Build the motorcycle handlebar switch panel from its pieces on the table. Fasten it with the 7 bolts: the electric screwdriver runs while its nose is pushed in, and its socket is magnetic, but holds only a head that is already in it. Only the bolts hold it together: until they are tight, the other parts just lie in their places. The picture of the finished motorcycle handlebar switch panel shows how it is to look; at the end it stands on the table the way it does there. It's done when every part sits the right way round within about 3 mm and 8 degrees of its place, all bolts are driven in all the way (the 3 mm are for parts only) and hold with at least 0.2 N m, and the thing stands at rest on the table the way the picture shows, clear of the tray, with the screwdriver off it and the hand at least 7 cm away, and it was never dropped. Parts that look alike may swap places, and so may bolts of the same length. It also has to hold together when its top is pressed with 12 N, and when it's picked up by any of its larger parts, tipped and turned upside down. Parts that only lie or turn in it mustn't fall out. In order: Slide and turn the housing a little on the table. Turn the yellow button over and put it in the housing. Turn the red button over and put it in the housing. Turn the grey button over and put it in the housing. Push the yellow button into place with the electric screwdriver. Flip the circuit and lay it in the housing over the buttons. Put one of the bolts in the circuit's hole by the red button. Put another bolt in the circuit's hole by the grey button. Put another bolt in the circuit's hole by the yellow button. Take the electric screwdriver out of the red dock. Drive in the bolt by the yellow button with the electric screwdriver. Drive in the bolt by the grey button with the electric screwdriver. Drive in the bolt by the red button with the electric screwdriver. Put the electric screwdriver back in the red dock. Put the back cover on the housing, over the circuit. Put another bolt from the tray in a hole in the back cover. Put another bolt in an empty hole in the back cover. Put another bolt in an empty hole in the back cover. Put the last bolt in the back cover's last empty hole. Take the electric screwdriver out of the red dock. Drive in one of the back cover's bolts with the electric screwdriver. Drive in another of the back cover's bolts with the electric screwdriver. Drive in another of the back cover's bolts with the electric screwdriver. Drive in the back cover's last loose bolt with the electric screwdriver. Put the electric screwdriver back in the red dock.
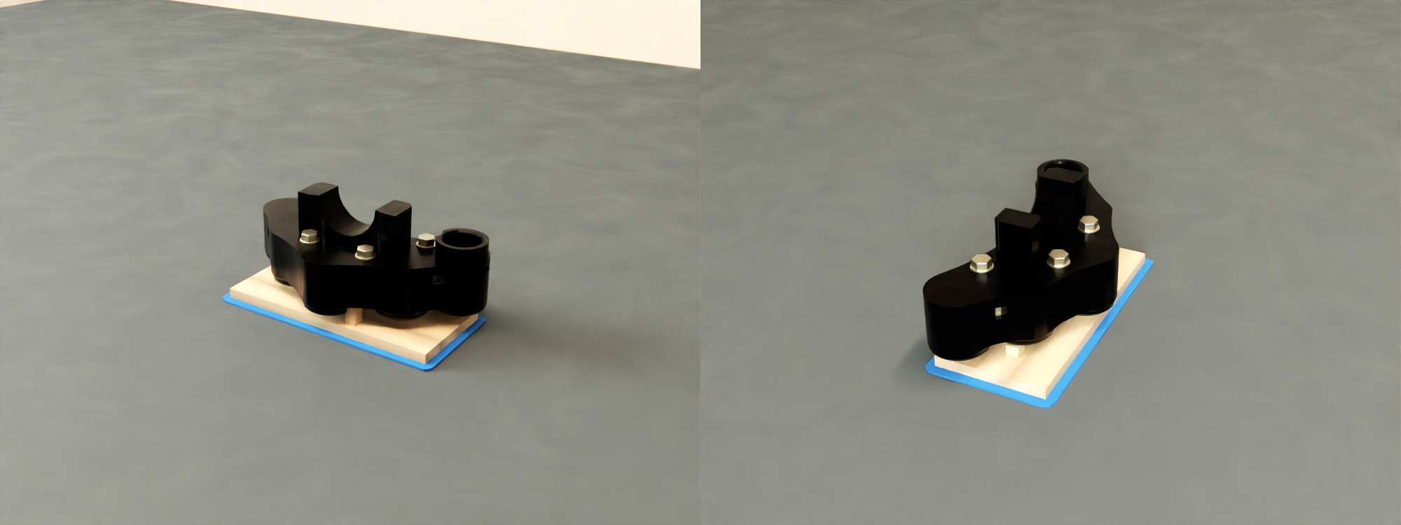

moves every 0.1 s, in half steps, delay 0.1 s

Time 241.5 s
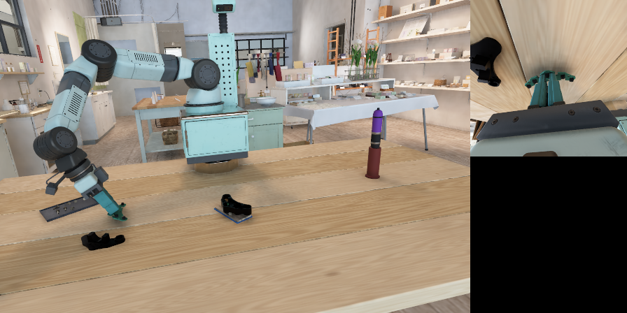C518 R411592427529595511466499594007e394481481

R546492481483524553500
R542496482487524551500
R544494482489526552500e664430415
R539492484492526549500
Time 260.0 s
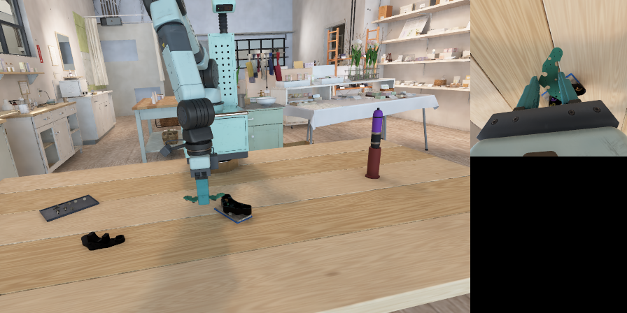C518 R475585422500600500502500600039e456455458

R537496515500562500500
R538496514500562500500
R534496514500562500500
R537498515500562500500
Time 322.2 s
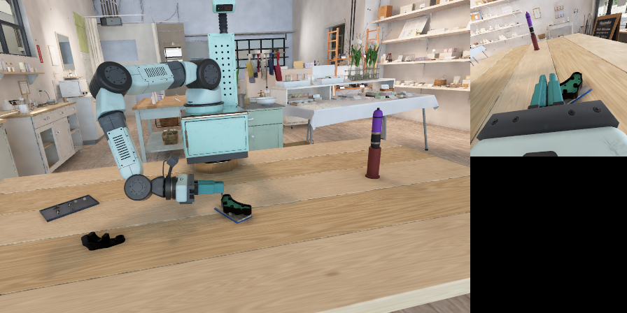C518 R486584438598511515515501401007e406508464

R501512502
hold
R500502500
hold
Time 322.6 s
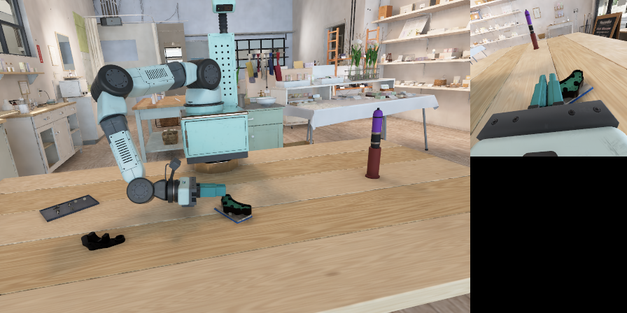C518 R486586438598511515515501401007e406509464

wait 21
R500502500
hold
R503502501
R502502499
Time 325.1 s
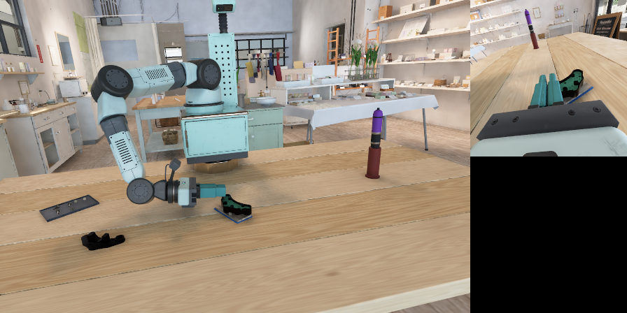C518 R487587438598511515515501401007e406510464

R502502499
hold
R500504500
R500504500
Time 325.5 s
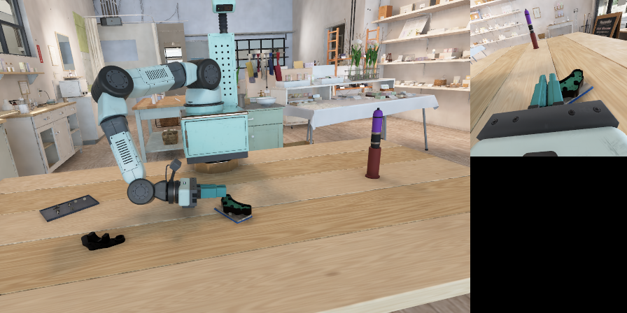C518 R487587438598511515515501401007e406510464

R500498500
hold
hold
hold
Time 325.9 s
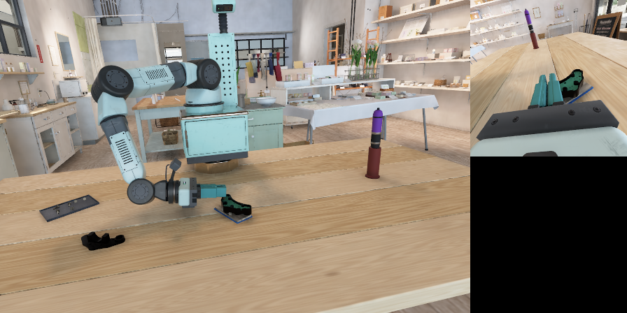C518 R487587438598511515515501401007e406510464

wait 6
R500498500
R501496502
hold
R498500501
R498502501
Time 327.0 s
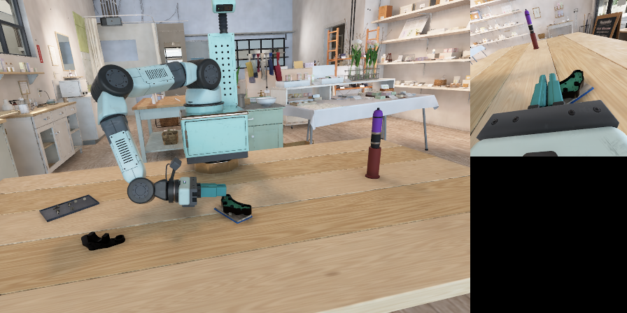C518 R487586438598511515515500401007e406509464

R500504500
R500504500
R500504500
hold
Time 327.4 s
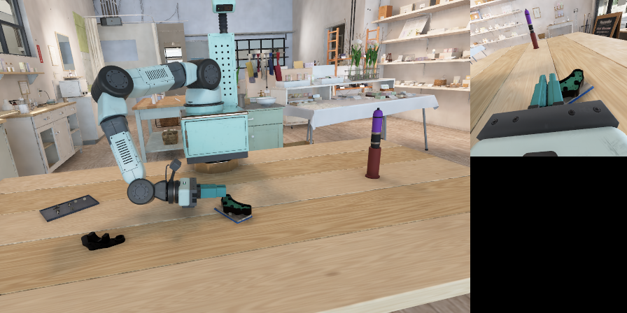C518 R487587439598511515515501401007e406510464

R500504500
R500504500
R500504500
hold
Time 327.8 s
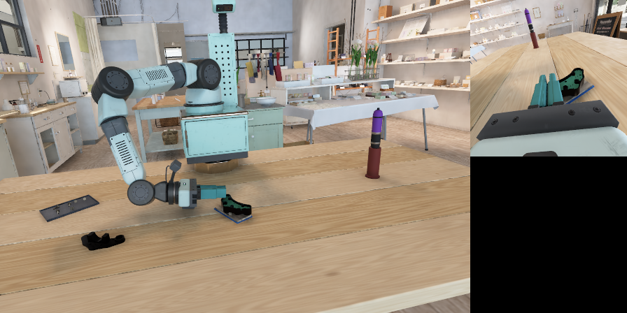C518 R487588439598511515515501401007e406511464

R500504500
hold
R502502499
hold
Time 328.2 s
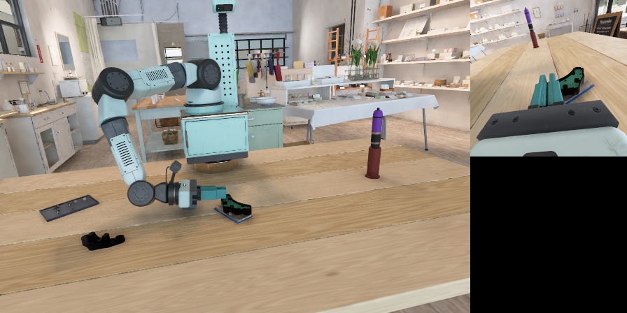C518 R487588438598511515515501401007e406511464

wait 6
R500502500
hold
R501502502
hold
R498502501502498499500
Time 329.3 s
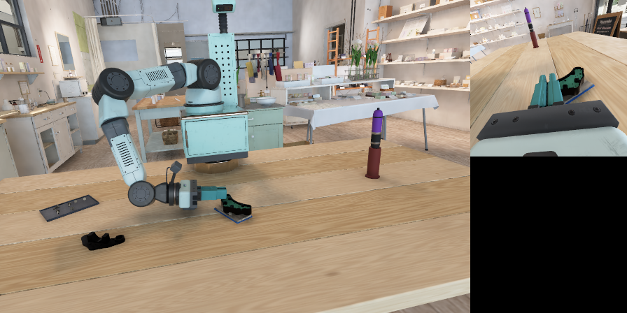C518 R487589439598511515515500401007e406511463

R499502498
R502502499500500500500
hold
hold
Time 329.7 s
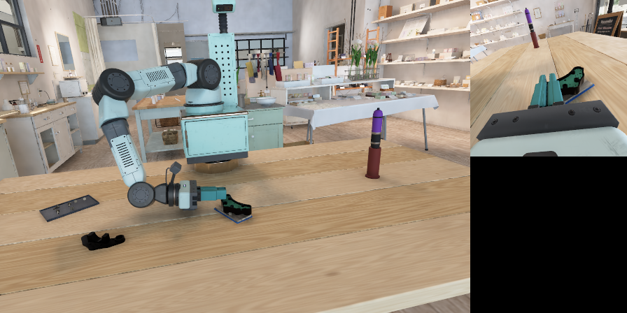C518 R487589438598510516516501401007e407512463

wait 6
Re521488483
hold
R503502501500500500509
hold
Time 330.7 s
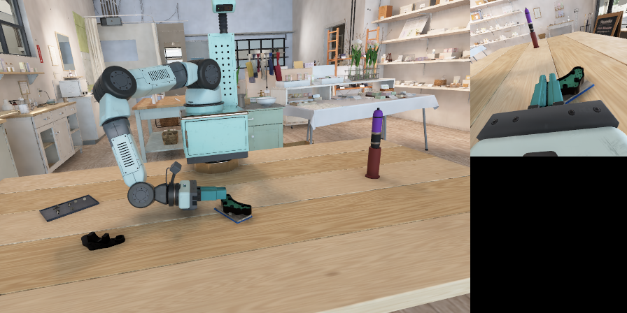C518 R487589438598510516516501401007e409510461

hold
hold
hold
R495494498
R490486498
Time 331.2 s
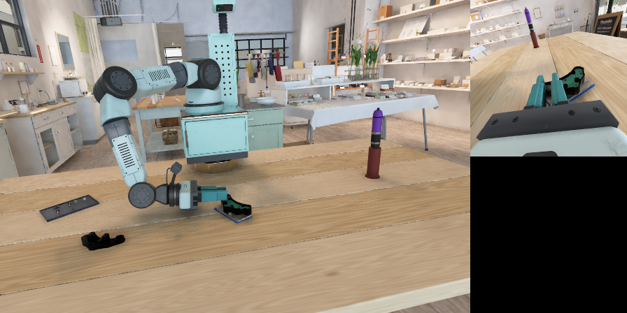C518 R487589439598510516516501401016e409510461

R483484496
R474484495
R474488495
R481492497
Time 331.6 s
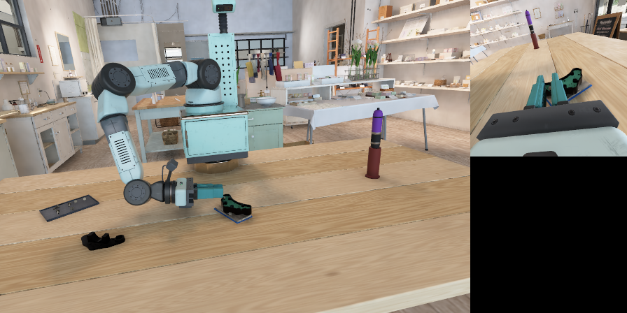C518 R483586438598510515515501401016e407507462

R491496499
hold
hold
hold
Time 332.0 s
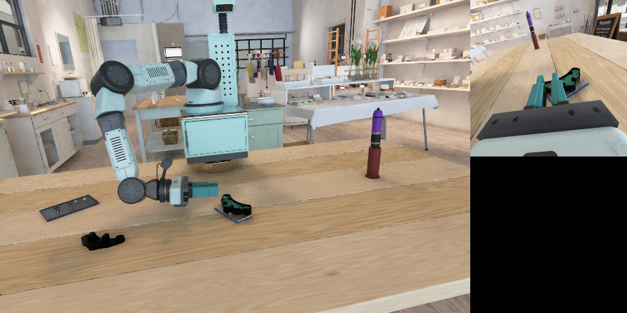C518 R481585438598510516516501401016e407506463

R500500500
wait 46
R498498501
R492490501499502503500
R480484504499506507500
R454486508498516516500
R429490512498526527500
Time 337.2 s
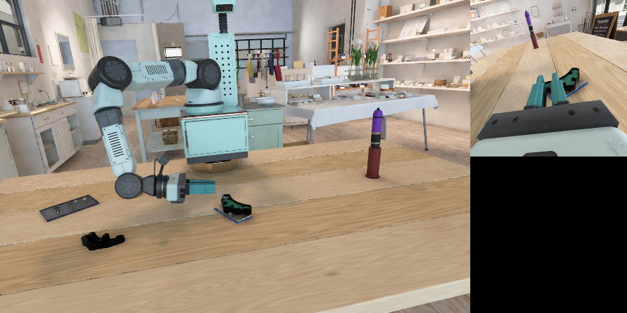C518 R476583438598516510510501401016e403500466

R408494514499532533500
R394496516500534537500
R389500520503536538500
R391500519506536536500
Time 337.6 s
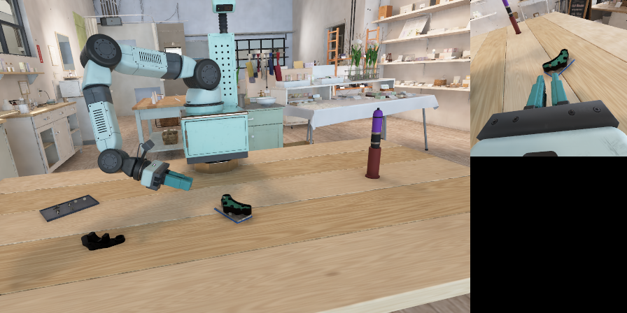C518 R456582442591540487486500401016e395482479

R389500520509536537500
R391498519511536537500
R388500523513536536500
R387502525516536534500e503442544
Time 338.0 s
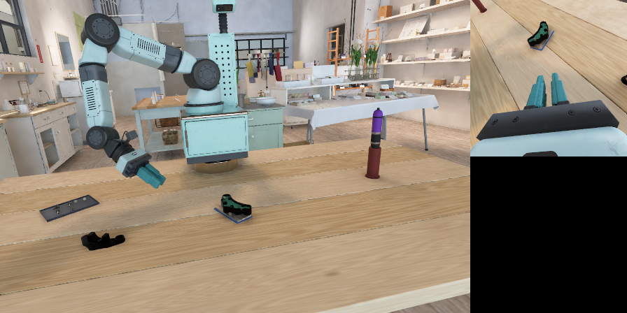C518 R433582447571563469460501408016e393467491

R385506526519536535500
R388510527520536533500
R388514527522536532500
R388516527523536529500
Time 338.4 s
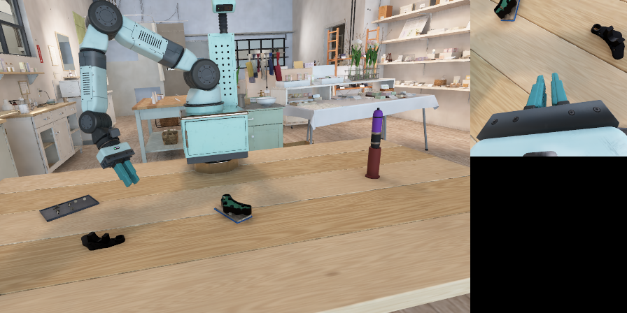C518 R409584453545582465437501422016e396458496

R386516528525536529500
R385516530529536527500
R393516529530534525500
R401516528528532521500
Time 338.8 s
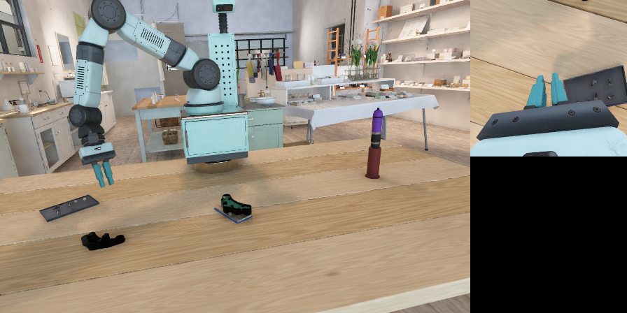C518 R385587459520594474419501441016e401456490

R413518525525528518500
R423518523523526514500
R442520517520520511500
R458520513514514507500
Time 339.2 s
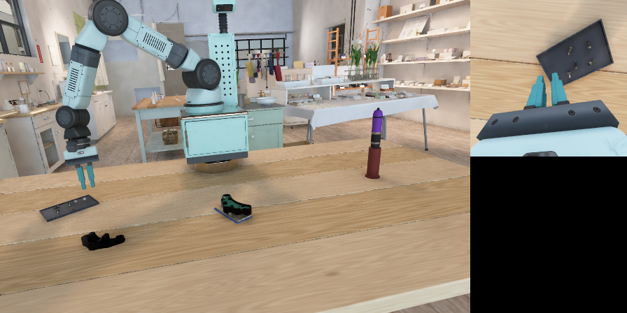C518 R368591465506599488409501459016e405461480

R477520507508508503500
R491516504
R496510502501500502500
hold
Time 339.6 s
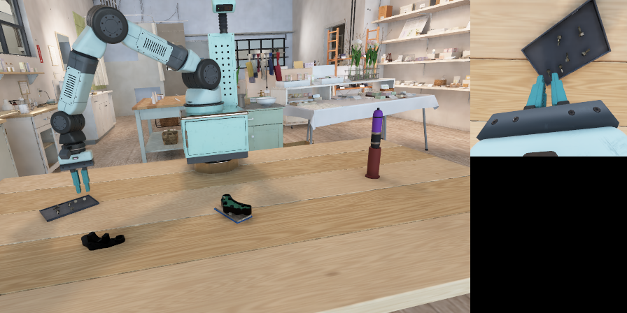C518 R366593466505599491408501461016e404465478

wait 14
R502500499
R505504491
R508508484
R508510477
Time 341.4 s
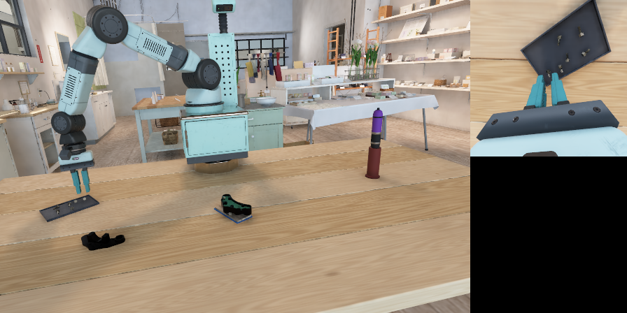C518 R367594464504599490408500460016e405465477

R510512476500502500500
R511514478
R508514484
R503514492
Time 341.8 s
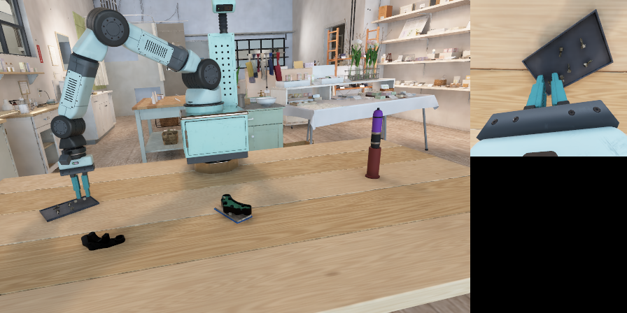C518 R369597460504599491408500461016e406468474

R501514497
R500510500
R500506500
hold
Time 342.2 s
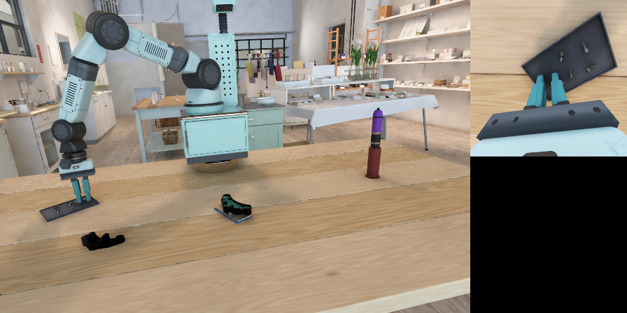C518 R369599459504599490408500461016e405469474

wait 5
R500500500500500500494
hold
R500500500500500500494
hold
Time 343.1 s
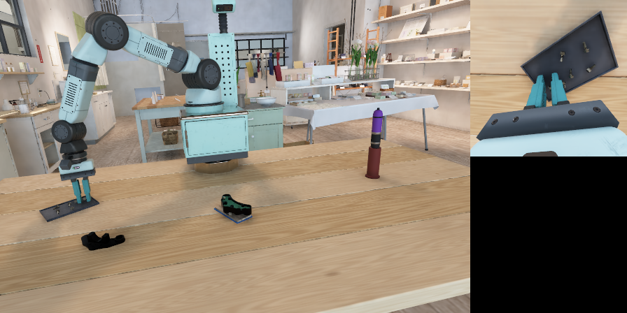C518 R369599459504599490408500461009e405469474

R500500500500500500497
hold
hold
R499500498500500500497
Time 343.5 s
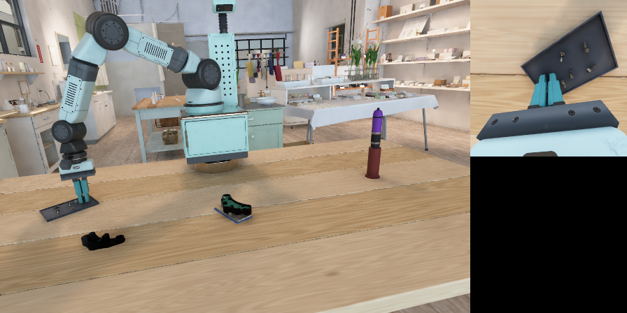C518 R369599459504599490408500461007e405469474

hold
hold
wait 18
R502490499
R506476498497498499500
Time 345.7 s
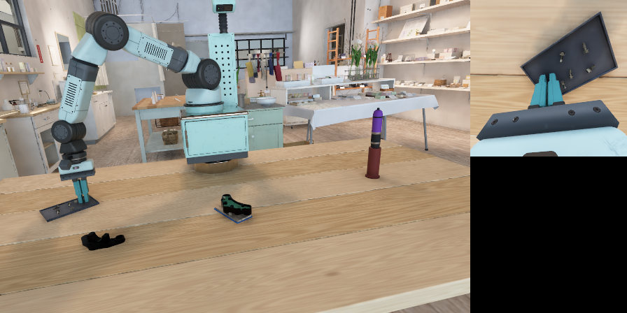C518 R369599459504599490408500461007e406469474

R530464490491490495500
R563460480483482490500
R591462473474474485500
R604468468468468481500
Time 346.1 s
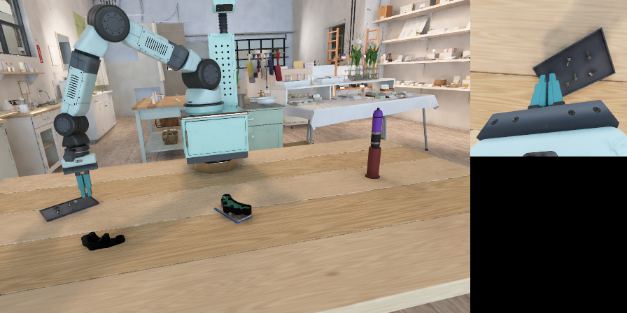C518 R378592456510598483412501453007e405460481

R611472465467466479500
R617472463469464476500
R618474466471464473500
R620476470473464470500
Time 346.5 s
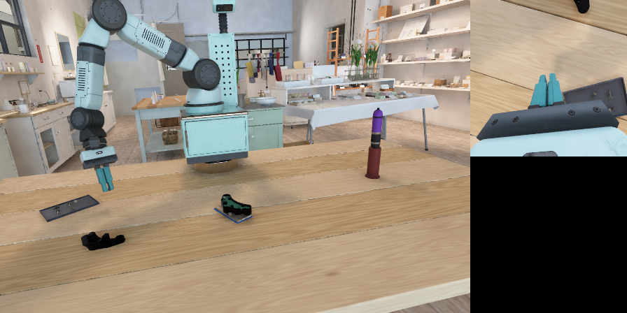C518 R404585448534588465428500431007e399457492

R620478472474466468500
R620478472475464465500e476536504
R619480473477464464500
R617486473481464465500
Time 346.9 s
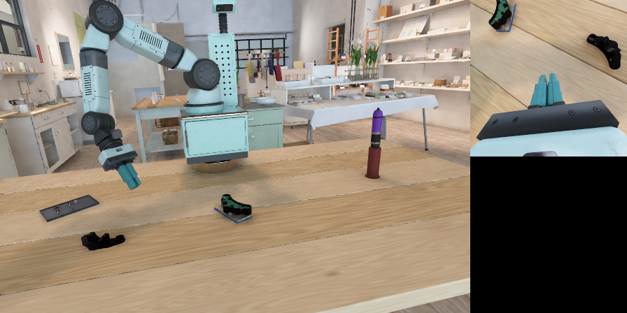C518 R425581442558572463445501416007e395463492

R617490473483466464500
R614494477485466463500
R614494477487464462500
R616494476488464462500
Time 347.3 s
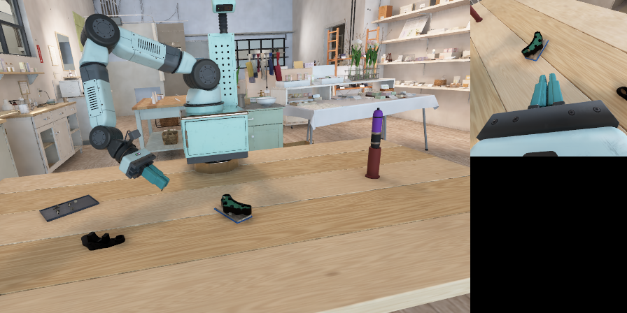C518 R449580437582550473468501405007e394477483

R616494478492466460500
R609496481495468461500
R599500483497470467500
R586504484499476472500
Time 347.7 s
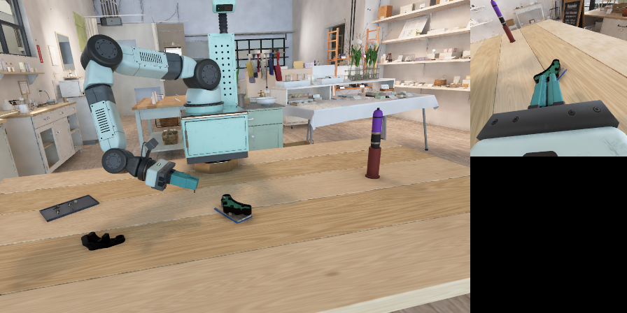C518 R473578432597524493493501400007e401494469

R572510490500482480500
R557516496501488487500
R537518500
R524516501
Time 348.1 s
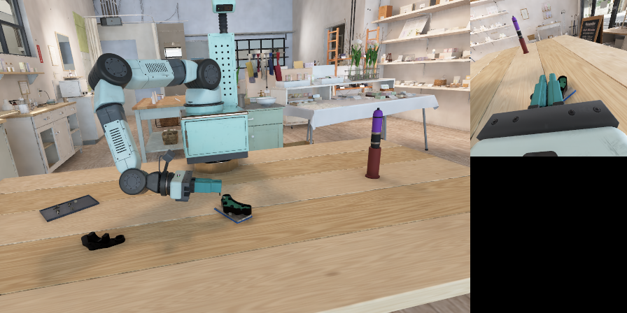C518 R487581430599511506506501400007e408504462

R511510500
R504504498499500498500
hold
R500500500500500500500
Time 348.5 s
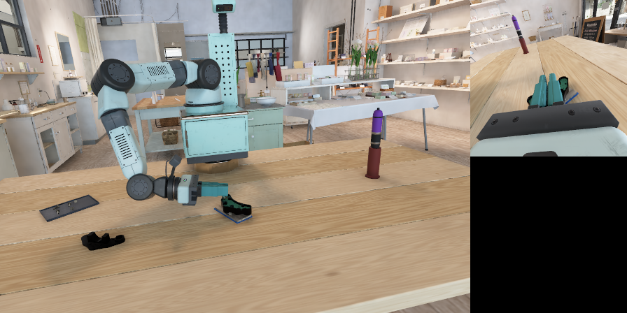C518 R489583430599510505505501400007e408506462

hold
hold
hold
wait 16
R504500500
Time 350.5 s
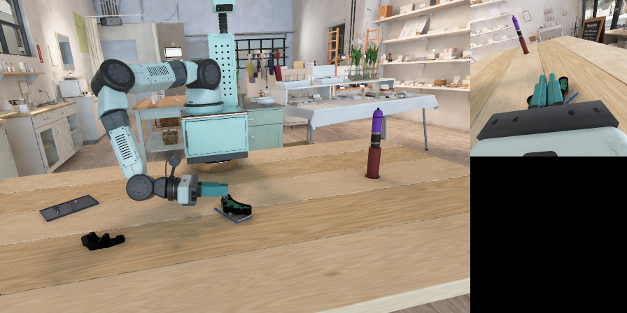C518 R489583430599511505505501400007e408506462

R513502501
R520504502
R522506502
R518510501
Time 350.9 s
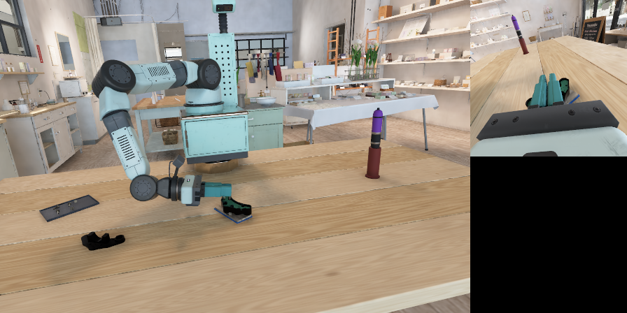C518 R492583430599510505505501400007e409507461

R512514502e498516501
R503514501
R500510500
R500506500
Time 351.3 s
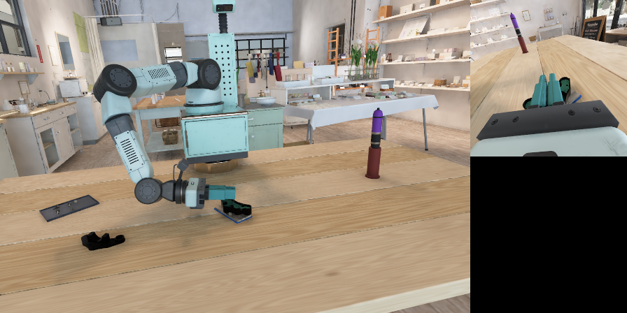C518 R494586431599510505505501400007e409510461

hold
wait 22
R500502500
hold
R500504500
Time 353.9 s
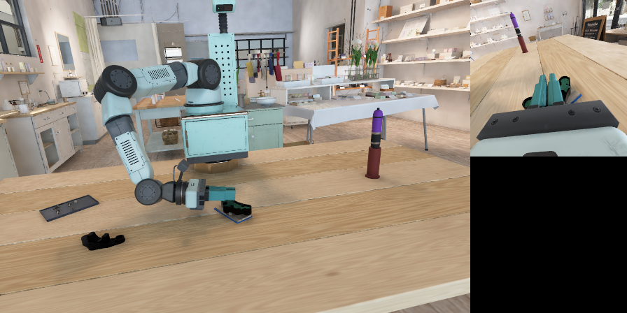C518 R494587431599510505505501400007e410510461

hold
R502504499
hold
R500502500
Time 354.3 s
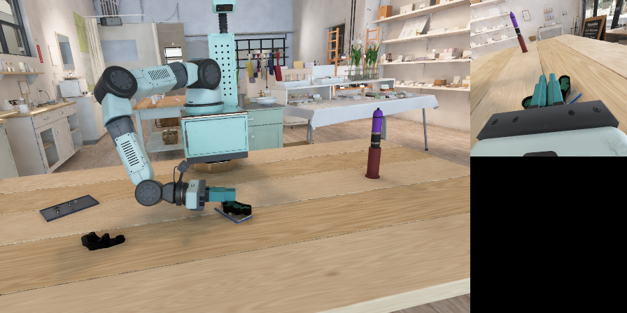C518 R494587431599510505505501400007e410511461

R498504501
hold
R500504500
hold
